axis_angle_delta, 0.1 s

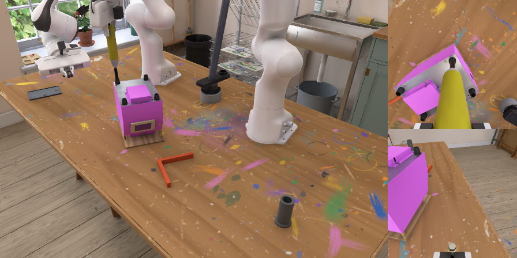R 546 -257 207, 19 91 -37, 98 -21 -2, 2. L 432 -95 392, -1 1 -100, -83 -56 0, 34. Camera 1031 974 735, -58 -61 -54, -73 69 0

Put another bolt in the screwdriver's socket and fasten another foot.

right position: 0.5 4.1 1.6; rotation: 0.96 -0.29 -0.01 8.9; gripper: 0.4
left position: 0.0 0.0 -0.4; rotation: 0.73 -0.48 -0.49 0.1; gripper: 0.0
